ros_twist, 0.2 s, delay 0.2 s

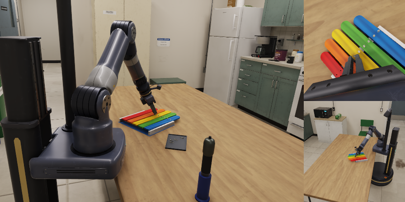R 319 508 52, 42 14 -90, 26 -97 -3, 10. Base. Camera 234 -770 522, 5 95 -30, 100 -4 4

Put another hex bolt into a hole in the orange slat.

twist: {linear: {x: 0.063, y: -0.132, z: 0.036}, angular: {x: -0.13, y: 0.59, z: -0.49}}
gripper: {position: 0.015}
cmd_vel: {linear: {x: 0.000, y: 0.000}, angular: {z: 0.00}}
